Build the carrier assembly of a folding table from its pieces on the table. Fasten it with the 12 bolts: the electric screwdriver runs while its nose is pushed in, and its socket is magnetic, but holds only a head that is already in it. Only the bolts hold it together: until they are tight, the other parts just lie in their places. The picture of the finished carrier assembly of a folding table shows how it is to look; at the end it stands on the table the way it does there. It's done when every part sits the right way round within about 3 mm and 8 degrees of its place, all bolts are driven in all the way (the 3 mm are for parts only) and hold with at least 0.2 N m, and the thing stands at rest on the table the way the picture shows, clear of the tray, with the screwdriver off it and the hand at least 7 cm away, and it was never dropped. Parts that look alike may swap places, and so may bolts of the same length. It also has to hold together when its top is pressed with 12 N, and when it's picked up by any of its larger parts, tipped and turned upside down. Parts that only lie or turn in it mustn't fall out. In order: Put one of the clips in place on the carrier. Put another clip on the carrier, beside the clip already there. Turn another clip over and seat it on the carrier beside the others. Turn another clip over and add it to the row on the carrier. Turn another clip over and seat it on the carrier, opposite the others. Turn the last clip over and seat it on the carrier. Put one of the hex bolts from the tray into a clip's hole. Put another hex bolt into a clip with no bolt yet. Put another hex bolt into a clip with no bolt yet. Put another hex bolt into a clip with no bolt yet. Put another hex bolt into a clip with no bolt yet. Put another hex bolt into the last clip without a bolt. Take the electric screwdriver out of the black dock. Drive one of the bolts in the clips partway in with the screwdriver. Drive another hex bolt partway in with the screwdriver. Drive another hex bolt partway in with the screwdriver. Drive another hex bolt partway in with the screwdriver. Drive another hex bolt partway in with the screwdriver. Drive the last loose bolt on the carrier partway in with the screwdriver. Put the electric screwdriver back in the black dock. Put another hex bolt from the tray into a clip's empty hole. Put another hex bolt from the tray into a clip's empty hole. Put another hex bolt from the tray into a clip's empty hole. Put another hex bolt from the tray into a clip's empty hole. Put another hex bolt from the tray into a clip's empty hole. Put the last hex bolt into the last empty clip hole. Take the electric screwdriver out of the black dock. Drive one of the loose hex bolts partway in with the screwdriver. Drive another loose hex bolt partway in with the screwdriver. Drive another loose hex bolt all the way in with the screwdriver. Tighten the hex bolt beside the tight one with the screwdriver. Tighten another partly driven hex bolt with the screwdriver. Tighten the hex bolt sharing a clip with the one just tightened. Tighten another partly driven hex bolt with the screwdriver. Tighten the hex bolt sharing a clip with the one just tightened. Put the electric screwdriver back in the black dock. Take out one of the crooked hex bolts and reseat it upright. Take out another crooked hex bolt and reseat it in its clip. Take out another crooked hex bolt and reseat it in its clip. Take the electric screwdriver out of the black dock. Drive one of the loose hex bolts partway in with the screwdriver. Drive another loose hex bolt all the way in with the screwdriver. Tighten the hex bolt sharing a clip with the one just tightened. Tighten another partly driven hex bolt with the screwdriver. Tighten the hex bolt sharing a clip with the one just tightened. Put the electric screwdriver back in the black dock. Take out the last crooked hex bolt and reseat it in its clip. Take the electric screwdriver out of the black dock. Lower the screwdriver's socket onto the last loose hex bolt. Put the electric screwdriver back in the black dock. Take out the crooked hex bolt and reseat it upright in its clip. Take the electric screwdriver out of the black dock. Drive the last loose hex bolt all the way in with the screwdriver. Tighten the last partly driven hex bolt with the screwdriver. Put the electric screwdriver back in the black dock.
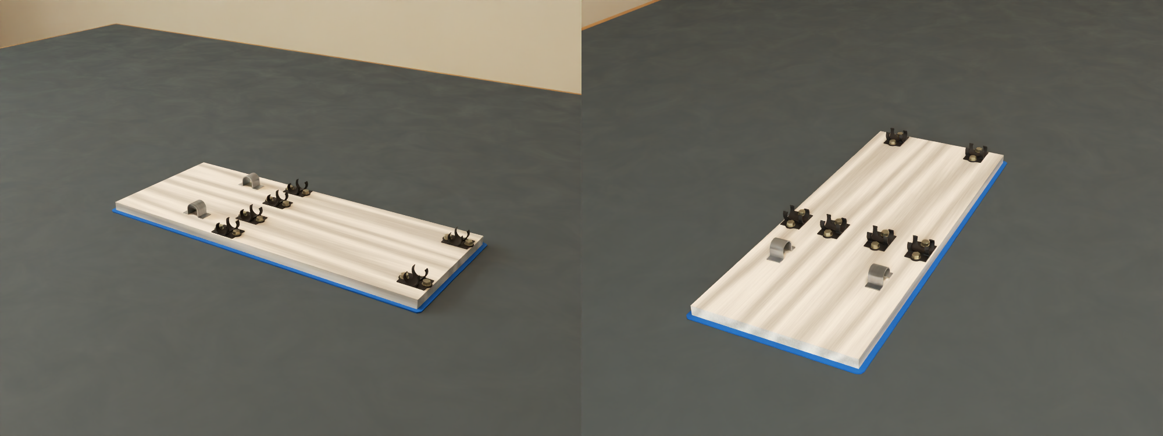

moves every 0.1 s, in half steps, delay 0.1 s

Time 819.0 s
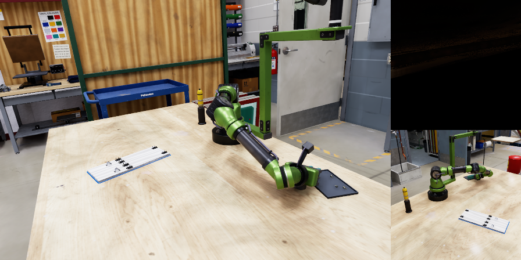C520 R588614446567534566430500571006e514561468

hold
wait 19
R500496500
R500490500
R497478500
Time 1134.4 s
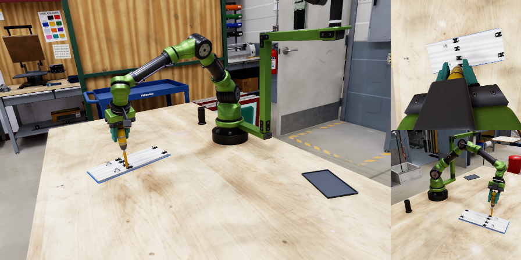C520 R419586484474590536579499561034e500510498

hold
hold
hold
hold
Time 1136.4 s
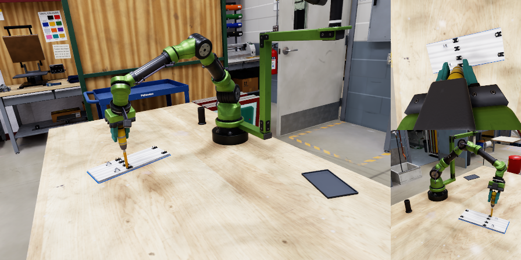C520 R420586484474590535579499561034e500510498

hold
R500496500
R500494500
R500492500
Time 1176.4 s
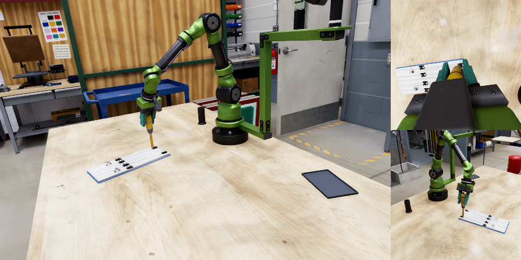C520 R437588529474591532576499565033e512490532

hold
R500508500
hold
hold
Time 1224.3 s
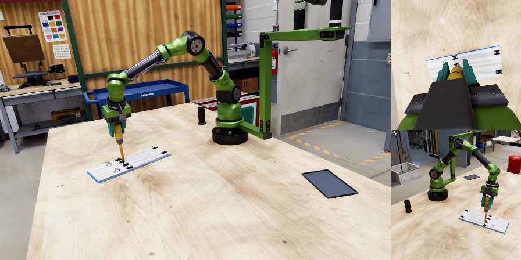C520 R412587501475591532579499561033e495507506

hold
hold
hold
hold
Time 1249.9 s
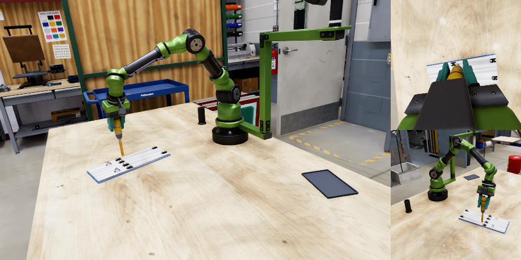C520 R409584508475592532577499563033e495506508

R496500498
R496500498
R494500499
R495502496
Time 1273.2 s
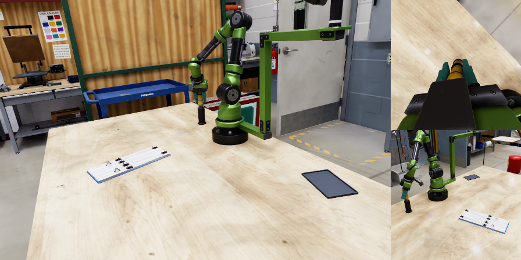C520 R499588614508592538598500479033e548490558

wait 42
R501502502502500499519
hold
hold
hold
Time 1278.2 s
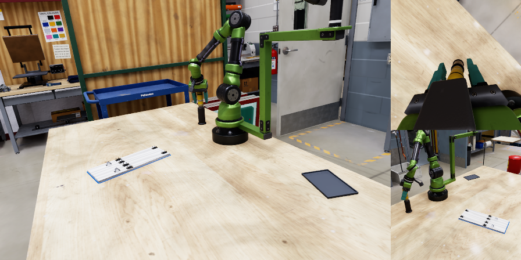C520 R499589614509592539598500479052e547490558

R499490496
R496476491
R495464486
R496452481e548516502
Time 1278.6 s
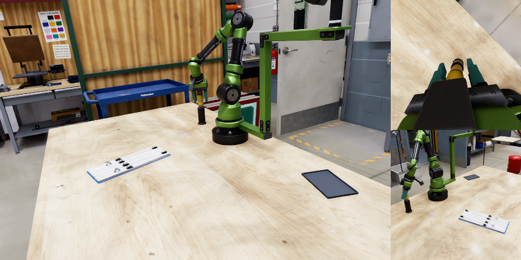C520 R499585613509592539598500479052e552491557

R495444476
R494440475
R494444477
R496456481
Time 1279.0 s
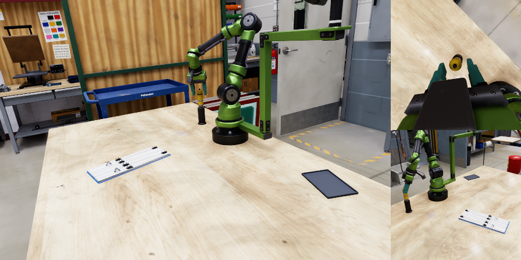C520 R498573608509592539598500479052e561495556

R498466487
R498476494
R496480498
R496478498
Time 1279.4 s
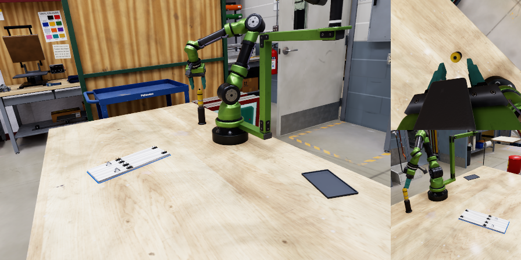C520 R497566605509592539598500479052e563495555

R488480494498502501500
R474494484496506501500
R457512472496508501500
R440524462494510502500e436478507
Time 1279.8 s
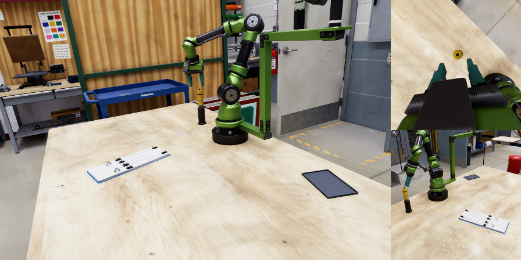C520 R493564603510592537597499476052e557493555

R430530454494512502466
R426530450492514503500
R425530448492514503500
R424532446491512504500
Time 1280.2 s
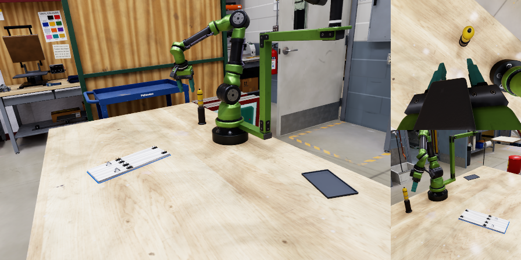C520 R478570593512594531594499467044e539488553

R426532442491512504500
R429530440492514506500
R433530438492514506500
R433532435492512506500
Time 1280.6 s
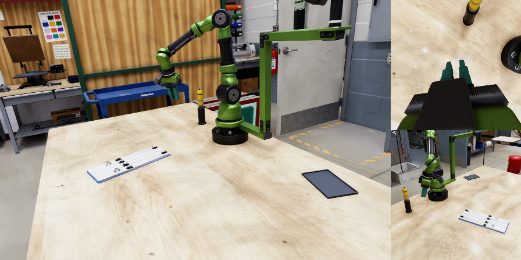C520 R463577580512596525591499458018e521487545

R435532431494512505500
R440532427494512505500
R444532422492514506500
R447532420492514506500
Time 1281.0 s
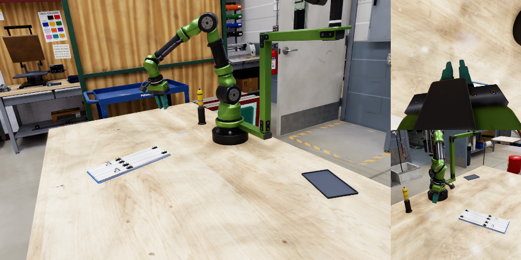C520 R450583565511597519586500449018e508490537

R452530416492512506500
R456530411492512506500
R459532409492514506500
R460532408492514506500
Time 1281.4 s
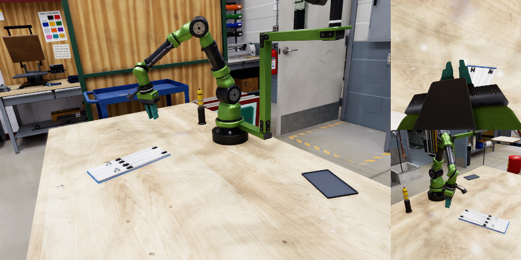C520 R439590547509599513581500441018e500495530

R462532404492514506500
R466532401495514506500
R468530397495512506500
R469530396493512507500
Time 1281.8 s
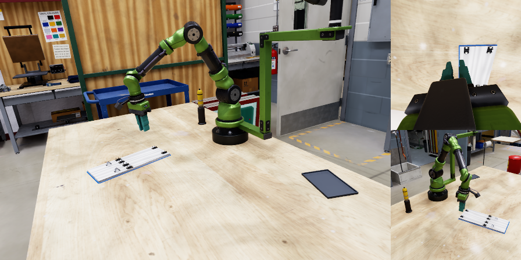C520 R432597526507599507574500433018e494500521

R474530396493514507500
R475530394495514506500
R477530400494512505500
R480526418494510505500
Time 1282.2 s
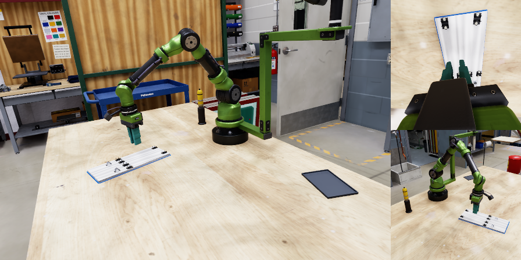C520 R426604503503600503567500426018e490507512

R484520440496508505500
R491520464
R497520485
R499516496498500501500
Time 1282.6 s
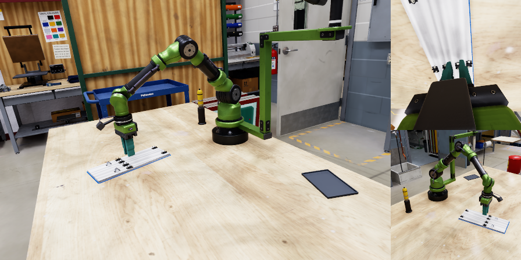C520 R423609492501600501564500423018e488511507

R499510498
hold
hold
hold
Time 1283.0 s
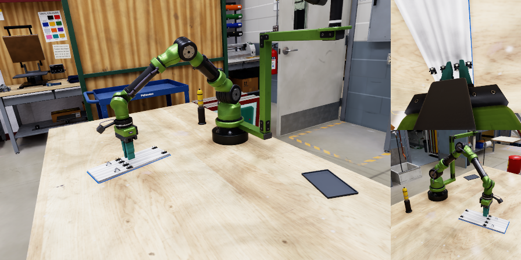C520 R423611492500600500564500423018e487511507

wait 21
R497502500
R494502495
R483504487
R475506479
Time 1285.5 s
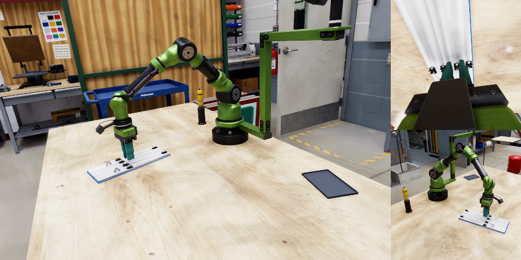C520 R421611491500600500564500423018e486513506

R471508477
R468508476
R475506483
R487504489
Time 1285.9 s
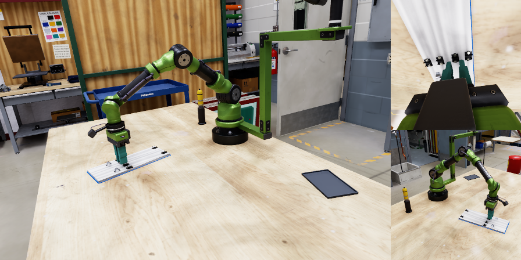C520 R416613486500600500564500423018e482519504

R494506495
R498510497
R500510500
R500506500
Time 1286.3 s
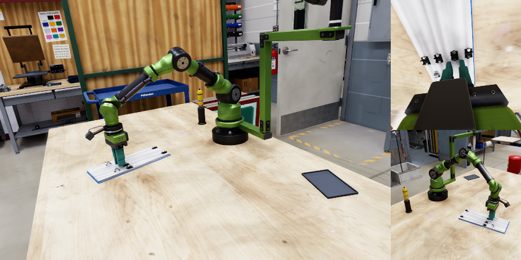C520 R415614485500600500564500423018e481520503

hold
hold
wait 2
Re507506485
hold
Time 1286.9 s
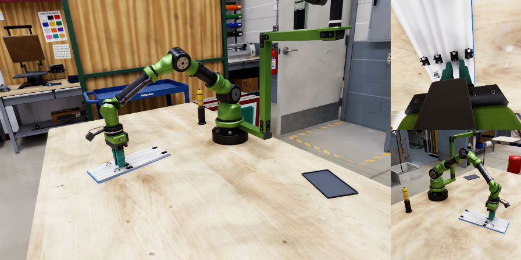C520 R415615485500600500564500423018e482521502

hold
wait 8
R500502500500502500500
R500504500
R500506500
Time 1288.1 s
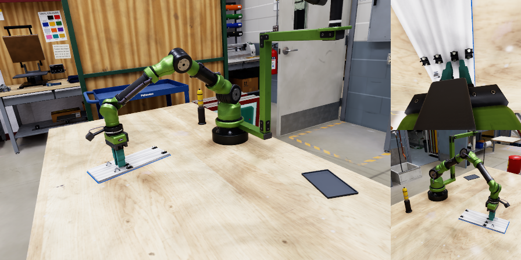C520 R415615485500600500563500422018e482521501

R500508500
hold
hold
R500500500
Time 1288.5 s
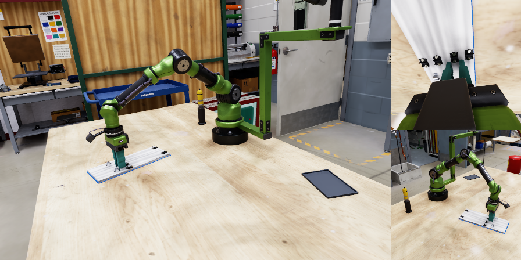C520 R415616485500600500563500422018e482522501

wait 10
R500500500500500500497
R500500500500500500509
hold
hold
R500500500500500500497
hold
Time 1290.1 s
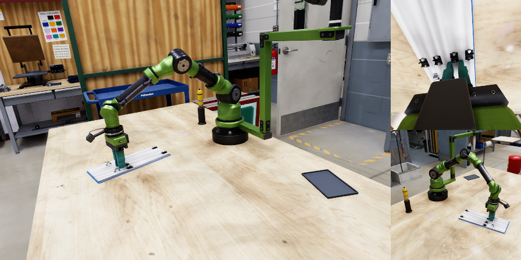C520 R415616485500600500563500422017e482522501

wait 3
R500500500500500500509
hold
R500500500500500500509
R500500500500500500497
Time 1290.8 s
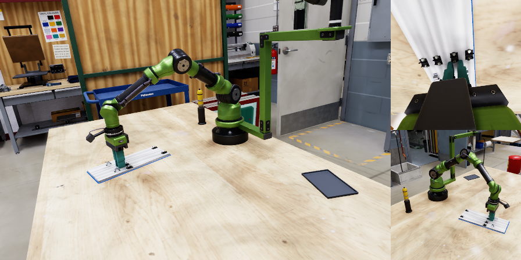C520 R415616485500600500563500422017e482522501

R500500500500500500497
hold
hold
R500500500500500500497
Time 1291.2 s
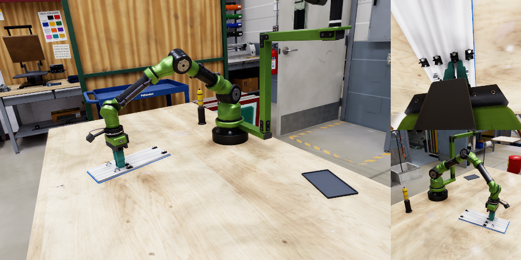C520 R415616485500600500563500422013e482522501

hold
hold
R500500500500500500496
R500500500500500500509
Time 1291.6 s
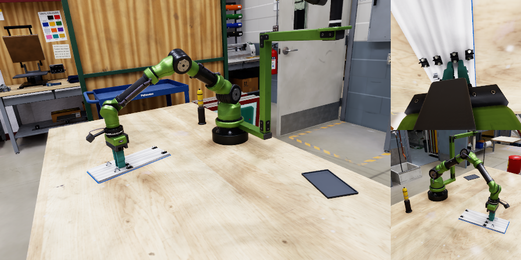C520 R415616485500600500563500422013e482522501

hold
hold
R500500500500500500497
R500500500500500500497
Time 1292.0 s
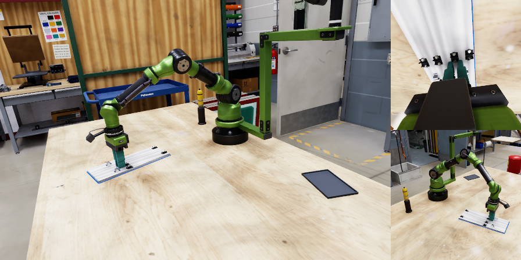C520 R415616485500600500563500422012e482522501

hold
hold
R500500500500500500497
hold
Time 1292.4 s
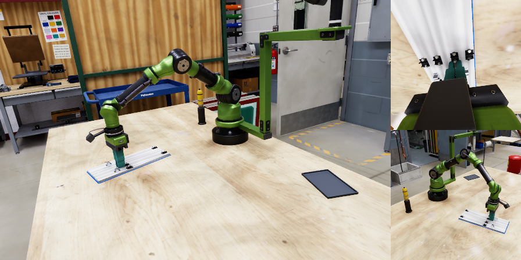C520 R415616485500600500563500422009e482522501

R500500500500500500497
hold
R500500500
hold
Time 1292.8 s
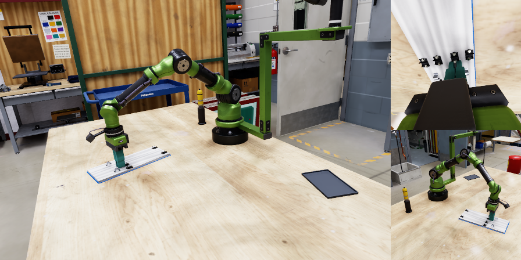C520 R415616485500600500563500422006e482522501

hold
hold
hold
R500500500500500500497
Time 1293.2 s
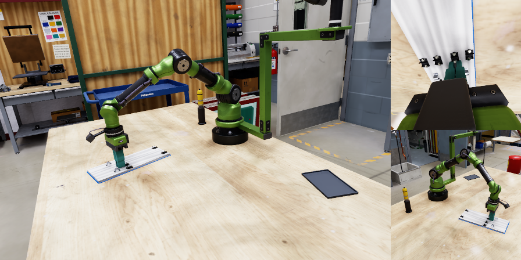C520 R415616485500600500563500422006e482522501

R500500500500500500504
hold
hold
hold
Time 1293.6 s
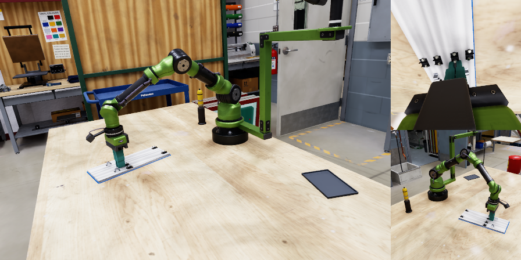C520 R415616485500600500563500422006e482522501

hold
hold
hold
hold
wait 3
